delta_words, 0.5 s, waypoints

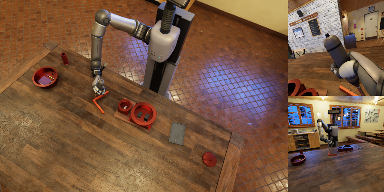R -153 987 613, 68 43 -59, -59 -15 -79, 0, tips 14 40 101, 17 47 104, 4 47 103, -10 46 101. Base. Camera 1168, 9 85 52, 100 -10 0

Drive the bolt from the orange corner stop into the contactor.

R down 8 near 1 tipaway 0t503505499i500493497m500499500 B500500500
